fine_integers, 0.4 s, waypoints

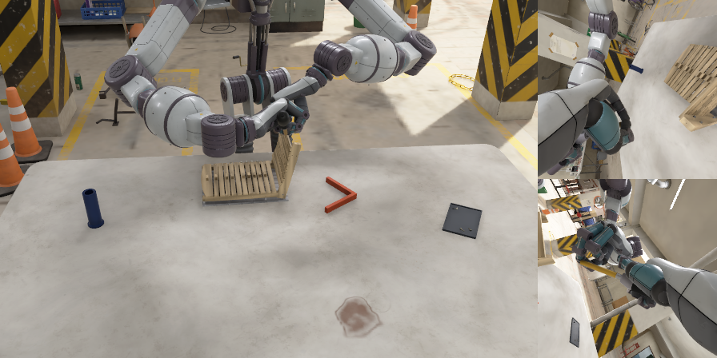R 688 -203 338, 31 80 -51, -49 60 63, 0, tips 86 117 98, 31 58 100, 7 49 87. L 568 -204 274, 45 -28 -85, 40 91 -10, 0, tips 26 -51 133, 28 -64 134, 9 -55 83. Base. Camera 1711 -815 966, -75 37 -54, 44 90 0
68809,-20294,33791,-4342,23111,11343,0,8590,11666,9756,3113,5813,10037,681,4884,8664,56778,-20387,27424,4943,25588,-2734,0,2578,-5054,13324,2808,-6415,13392,897,-5475,8266,0,0,0

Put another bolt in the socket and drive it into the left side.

68637,-20186,33640,-4252,23086,11277,0,8334,11761,9833,3153,5812,9678,745,5106,8090,56492,-19981,26997,4919,25591,-2738,0,2378,-5254,13224,2809,-6509,13491,871,-5478,8410,14,-66,6
